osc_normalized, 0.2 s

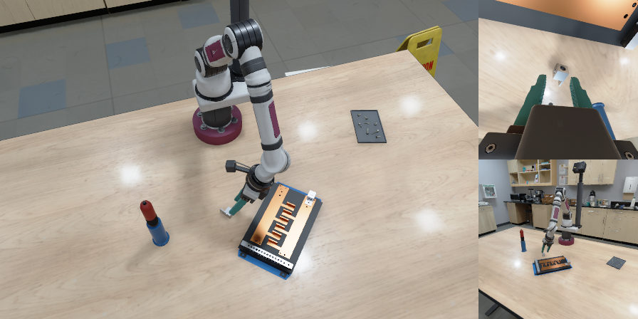R 347 -35 52, -14 -39 -91, 81 -57 12, 36. Camera 839 -153 972, -57 15 -81, 29 96 -2

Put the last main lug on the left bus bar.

[-0.037, 0.029, -0.005, -0.161, -0.053, 0.389, 0.02]
